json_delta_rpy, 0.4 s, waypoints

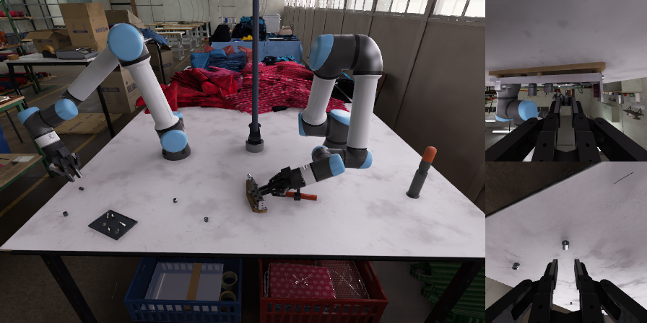R 378 -772 77, 15 39 -91, -93 36 0, 26. L 460 39 68, 0 -91 -42, 100 0 0, 15. Camera 1267 -17 686, -85 -3 -52, -3 100 -1

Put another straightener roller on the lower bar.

{"right": {"position": {"x": 0.0, "y": 0.1, "z": 0.1}, "rotation": {"roll": 0.0, "pitch": 0.0, "yaw": -0.5}}, "left": {"position": {"x": -0.4, "y": 0.0, "z": -8.5}, "rotation": {"roll": 0.3, "pitch": 0.1, "yaw": 0.2}, "grip": 0.15}}
